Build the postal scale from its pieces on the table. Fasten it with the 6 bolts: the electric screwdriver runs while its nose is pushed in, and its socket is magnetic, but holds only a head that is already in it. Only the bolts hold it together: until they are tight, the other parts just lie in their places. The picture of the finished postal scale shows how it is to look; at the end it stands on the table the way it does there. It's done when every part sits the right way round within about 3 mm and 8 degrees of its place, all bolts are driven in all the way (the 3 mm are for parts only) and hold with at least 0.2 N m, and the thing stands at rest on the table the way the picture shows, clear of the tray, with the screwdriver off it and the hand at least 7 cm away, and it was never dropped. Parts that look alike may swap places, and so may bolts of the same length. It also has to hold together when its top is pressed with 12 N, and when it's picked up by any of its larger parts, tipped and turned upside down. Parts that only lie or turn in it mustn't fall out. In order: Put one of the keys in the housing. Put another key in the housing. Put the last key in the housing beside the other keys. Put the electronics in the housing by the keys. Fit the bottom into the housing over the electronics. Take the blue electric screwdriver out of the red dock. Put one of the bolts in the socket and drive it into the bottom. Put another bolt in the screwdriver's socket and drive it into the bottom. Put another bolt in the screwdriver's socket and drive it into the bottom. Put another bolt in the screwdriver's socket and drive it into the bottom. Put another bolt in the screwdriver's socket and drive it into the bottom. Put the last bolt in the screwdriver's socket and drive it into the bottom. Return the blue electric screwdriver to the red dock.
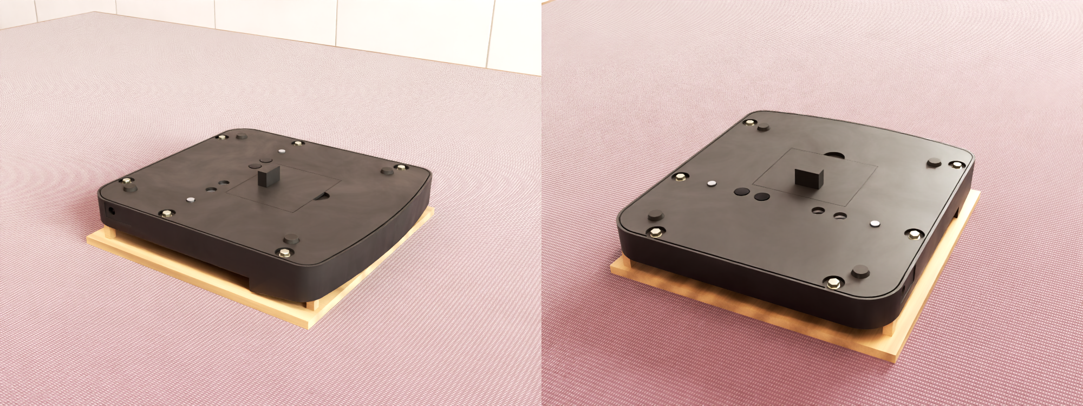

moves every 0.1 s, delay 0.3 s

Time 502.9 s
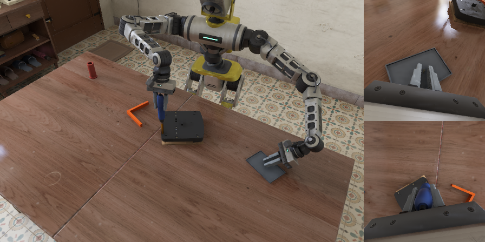C544 R480696469494597475404501527030e444639542 L595742432426567504505500600011e643680496

hold
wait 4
L500498500500500498500
L499494500500500494500
L500492500499500489500
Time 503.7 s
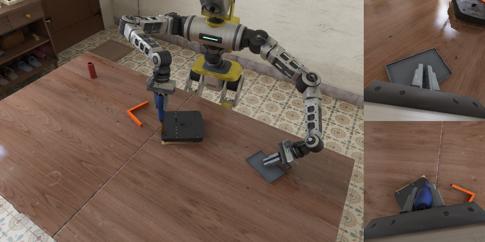C544 R480696469494597475404501527030e444639542 L595742432426567504505500600010e643680496

L502495500499500482500
L503498500499500476500
L504499500499500472500
L505499499499500470500
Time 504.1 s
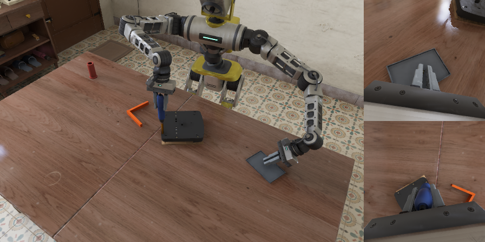C544 R480696469494597475404501527030e444639542 L595740432434575503505500600010e645675497

L505499499499500470500
L505499499498500473500
L505498499498500478500
L504498499499500485500
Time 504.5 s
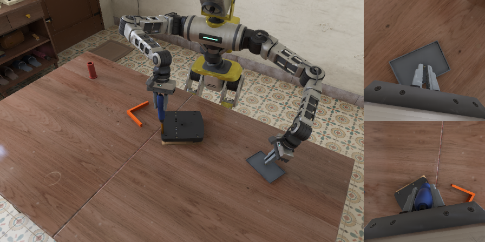C544 R480696469494597475404501527030e444639542 L597739432471596502505499600010e643671493

L501500500500500493500
L500501500
hold
hold
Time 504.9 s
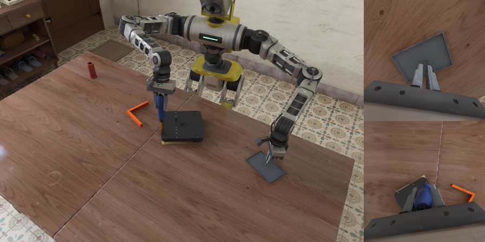C544 R480696469494597475404501527030e444639542 L599739432499600500505500600010e639670490

hold
L500500500
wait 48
L500500500500499500500
L500500500500496500500
L501501501500494500500
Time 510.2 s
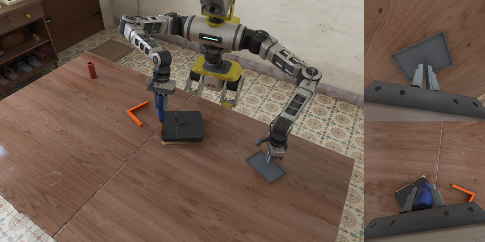C544 R480696469494597475404501527030e444639542 L599739432500600500505500600010e639670490

L502501501500494500500
L501501501500494500500
hold
hold
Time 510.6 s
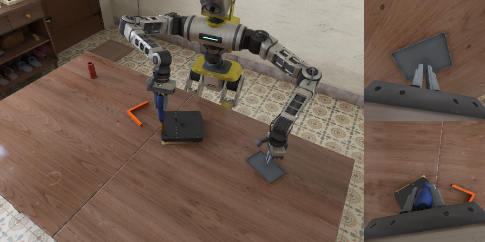C544 R480696469494597475404501527030e444639542 L599739432500600500498500600010e639670490

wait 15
L501502500
L501506499
L501510499500501500500
L500511500
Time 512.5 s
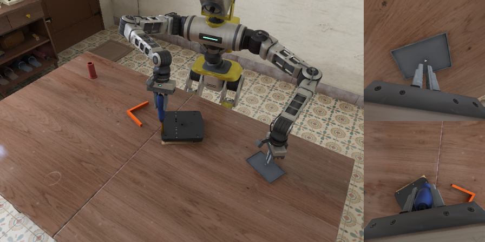C544 R480696469494597475404501527030e444639542 L599739432500600500495500600010e639670491

L500510500
L499508500
L499507500
hold
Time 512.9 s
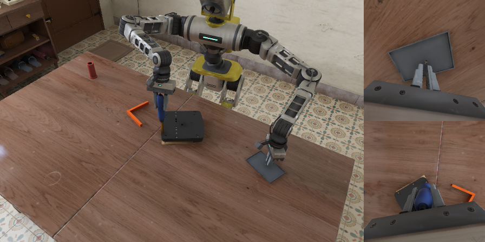C544 R480696469494597475404501527030e444639542 L600743432500600500496500600010e639671490

hold
L500501500501500500490
hold
L500501500
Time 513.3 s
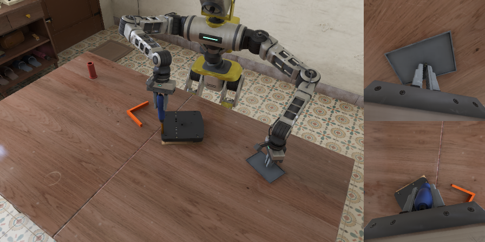C544 R480696469494597475404501527030e444639542 L600745432500600500496500600010e638672490

hold
hold
hold
hold
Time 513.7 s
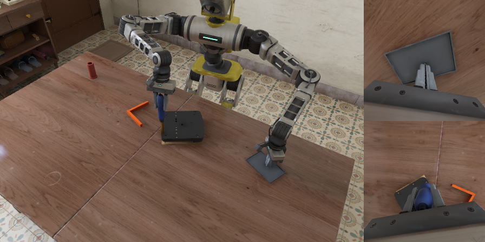C544 R480696469494597475404501527030e444639542 L600745432500600501496499600002e638672490

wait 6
R500504500 L500497499
R500505500 L500489500
R500506500 L494482502500501501500
R500506500 L481479507501502504500
R500507500 L467480511502503507500
L456482515502503509500
R500506500 L450484518502504510500e494496495
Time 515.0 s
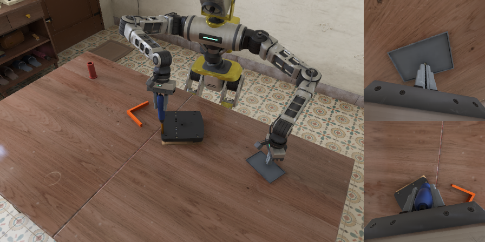C544 R481696469494597475404501527030e444639542 L598740433498600501497499600002e639670490

R500506500e501499500 L451485520502504511500
L453485520502504511500
L452486520502504511500
L450487520502504511500
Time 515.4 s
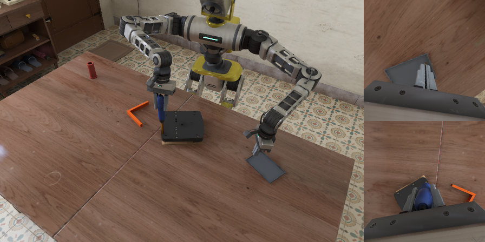C544 R481697469494597475404501527030e444639542 L578732440485599504502496600002e637669489

R500506500 L449489520502504511500
L448492519502504511500
R500506500 L448495518501504512500
L449498519501504512500
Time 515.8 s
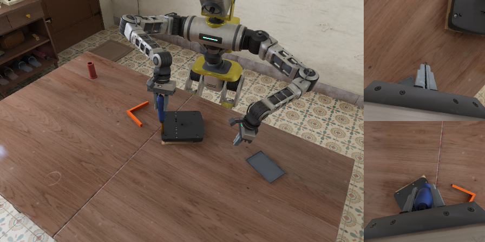C544 R481697469494597475404501527030e444638542 L557725449469595508509495599002e632670486

R499506501 L450502520501504511500
L450505521501504511500e478510493
L451507520500503512500
R500506500 L452508519500503512500
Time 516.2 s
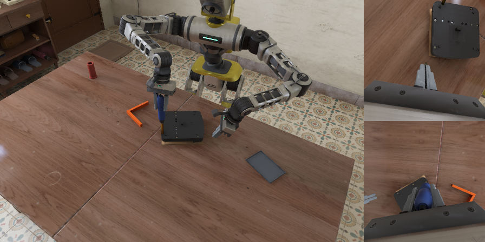C544 R481697469494597475404501527030e444638542 L534724457454588512516495599002e623675482

L452508518500503511500
L459510515500503509500
L476517510500501506500
L491520503500500503500
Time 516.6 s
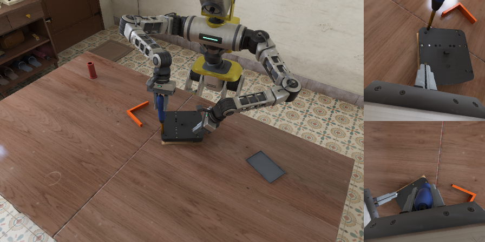C544 R481697469494597475404501527030e444639542 L510727467439578516523498597002e612681480

L498515500
L499509499
L500506499
L501505499
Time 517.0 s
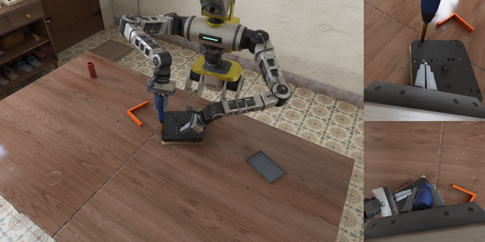C544 R481697469494597475404501527030e444639542 L504733470435574516524499597002e608686481

L501505499
hold
hold
hold
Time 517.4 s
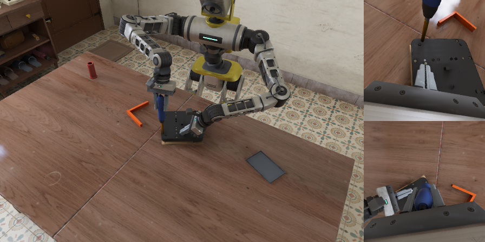C544 R481697469494596475404501527030e444639542 L503734470434574516524500597002e608686481

hold
hold
hold
hold
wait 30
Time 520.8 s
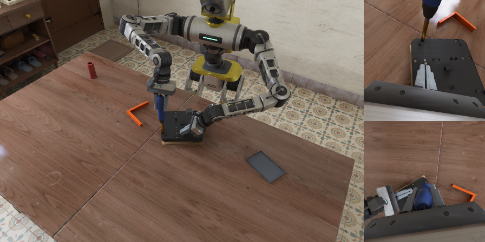C544 R481697469494596475404501527030e444639542 L503734470434574516524500597002e608686481

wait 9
R500503500
R500498500
R500495499
R500493499
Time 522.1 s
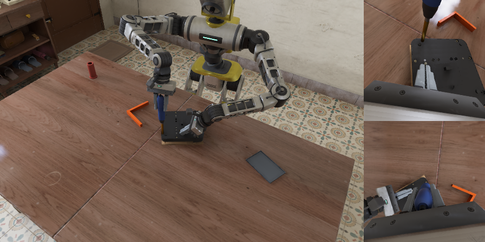C544 R481697469494596475404501527030e444638542 L503734470434574516524500597002e608686481

R500487500
R501484501
R501486501 L501502500
R501487500 L502498499
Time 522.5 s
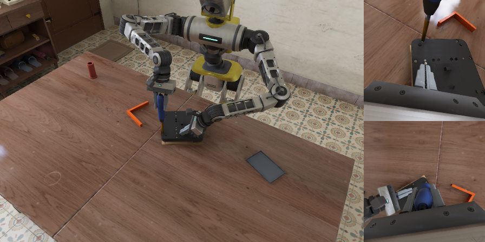C544 R481694469494597475404501527030e445637543 L503734469434574516524500597002e608686481

R507486506497500495500 L502491500
R517486514494499488500 L502482501500501500500
R523487522491499482500 L512479505500504501500
R527489526490498478500 L527480508501507503500
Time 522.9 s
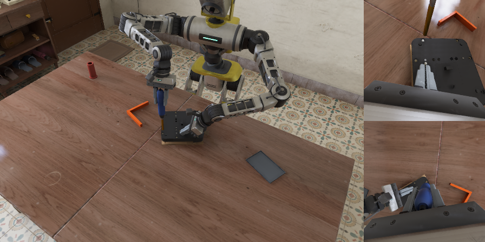C544 R483687470499596472404507526030e444635544 L504732469435574517524499597002e608685481

R527489527490498478500 L537488510502510505500
R524491524492499480500 L539499512502511505500
R518497516495499486500e487509518 L526500511502509504500
R512504506497499493500 L508494508
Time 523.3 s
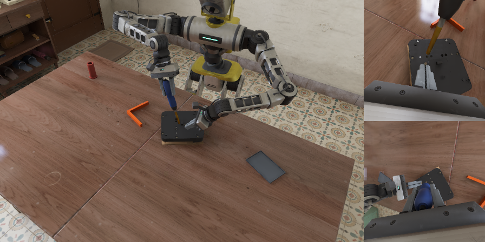C544 R493683480525588460409536521030e432640557 L514725472434571523533500594002e618683483

R506505501 L499493505
R502503500
L500499500
hold
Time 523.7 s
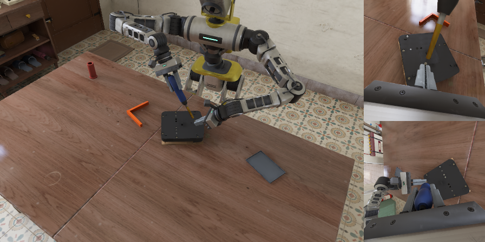C544 R498683484537582456415549518030e429643561 L520723476434569530540499592002e624683485

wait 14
L499500501
L499500503
L499500503
hold
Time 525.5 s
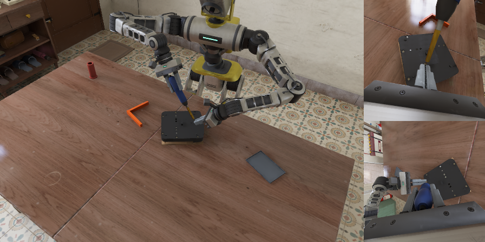C544 R499683484537582456414548518030e429643561 L520723476434569530540499592002e624683485

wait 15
L499499500
L498497501
L498495501
L498495501500501501500
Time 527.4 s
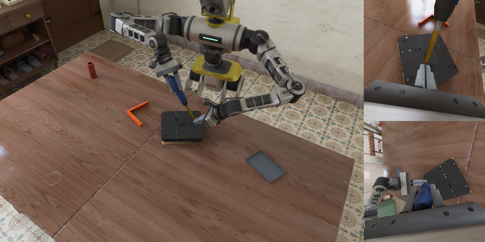C544 R499683484537582456414548518030e429643561 L519723477434569530540499592002e624683485

L497494501
L496493502
L496492503
L496492503
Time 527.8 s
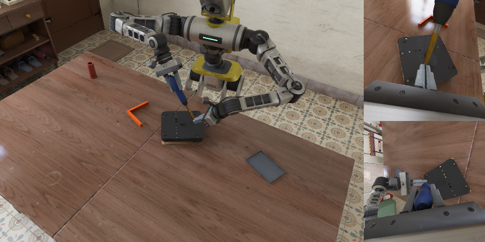C544 R498683484537582456414548518030e429643561 L519722477434569530541499591002e623683484

L496493502
hold
L497495501
L497495501
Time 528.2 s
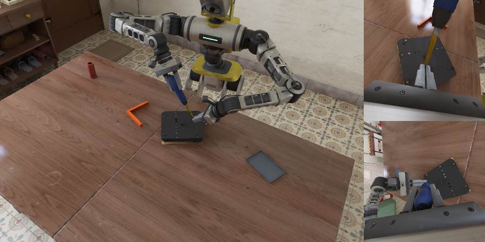C544 R498683484537582456414548518030e429642561 L518720478434569530541499591001e623682484

L497495501
hold
L497495501
L497495501
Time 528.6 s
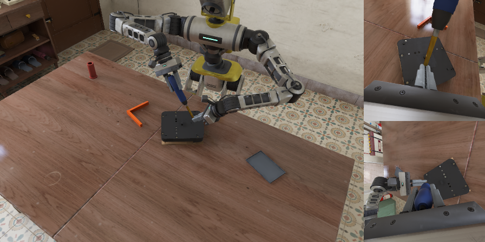C544 R498683484537582456414548518030e429642561 L518720478434569530541499591002e622682484

hold
hold
hold
hold
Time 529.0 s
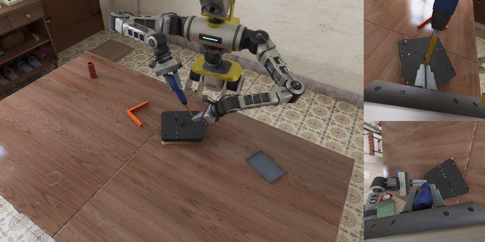C544 R498682484537582456414548518030e429642561 L518720478434569530541499591002e622682484

hold
hold
hold
hold
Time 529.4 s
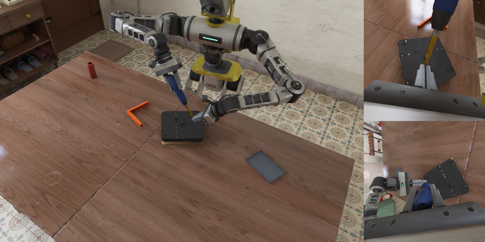C544 R498682484537582457414548518030e429642561 L518720478434569530541499591002e622682484

hold
hold
L498497501
L498498500
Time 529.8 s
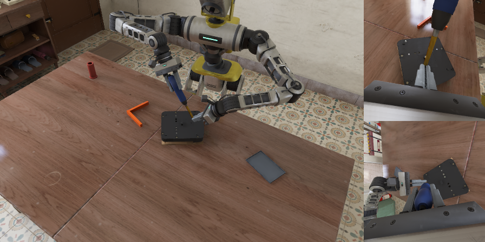C544 R498682484537583457414548518030e429642561 L518720478434569530541499591001e622682484

L499500500
L500502500
L500501500
L500500500
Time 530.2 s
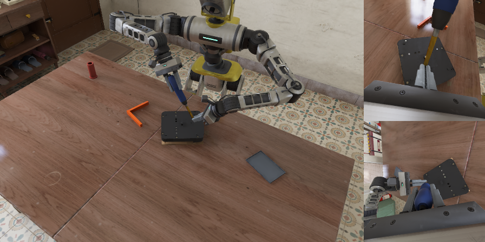C544 R498683484536582457414548518030e429642561 L518720477434569530541499591001e622682484

hold
hold
hold
hold
hold
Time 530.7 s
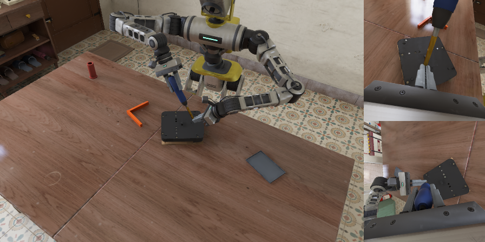C544 R498683484536582456414548518030e429642561 L518721477434568530541500591001e623683484

L500500501
L500500500
hold
L500500499
L500501500
L502503499
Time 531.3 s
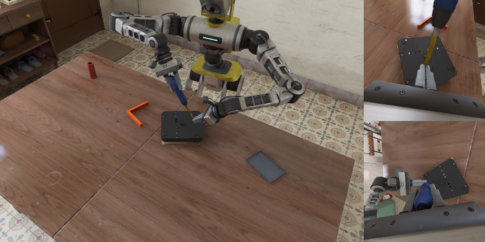C544 R498683484536582456414548518030e429643561 L518721477433568530541500591001e623683484

L503506499
L504508498
L504508498
R499498501500500499500 L502503499
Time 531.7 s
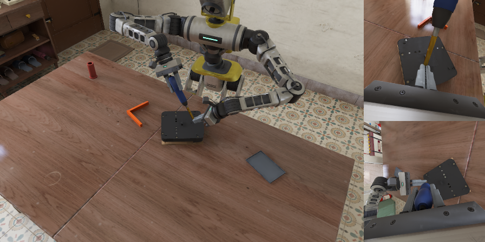C544 R499684484537582456414548518030e429643561 L519722477433568530541500591001e623683485

L501501500500500499509
L500500500500500499509
R500500500 L500500500
L500500500500500501509
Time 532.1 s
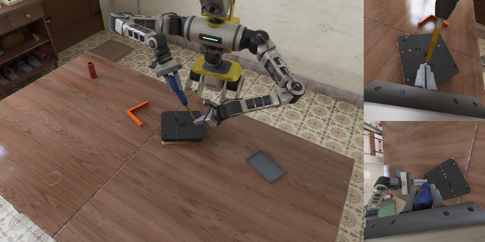C544 R498683484538582456415549518030e429643561 L520724476434568530541499591002e624684485

L500500500500499501509
L500500500500499500509
L500500501500500500509
L500500501
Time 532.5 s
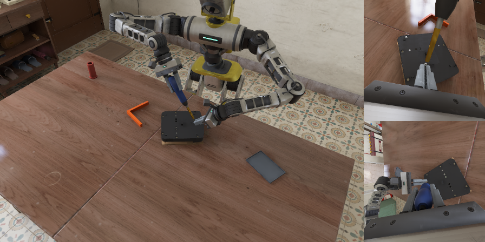C544 R498683484538582456415549518030e429643561 L520724476433568530540500591003e624684485

L500499500500500500509
Le500496498
L500500500
hold
hold
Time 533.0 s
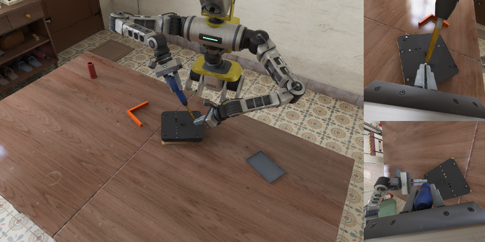C544 R498684484537582456415549518030e429643561 L520724476433568530540499592003e624683485

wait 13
L500499500500500500490
L499497500
L499495501
L498494502
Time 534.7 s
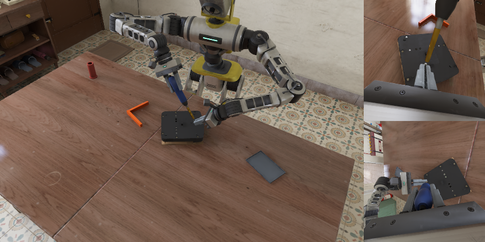C544 R498683484537582456415549518030e429643561 L520724476433568530540499592003e624683485

L498495501
L498495501
L497494501
L496494502
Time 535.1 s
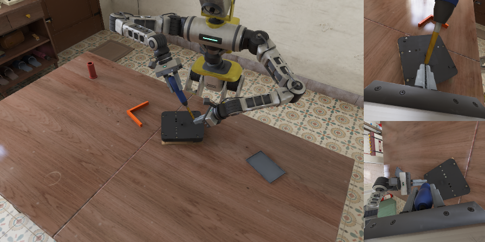C544 R498683484537582456415549518030e429643561 L519722477433568530540499592002e624682484

L496493503
L497494502
L497494502
hold
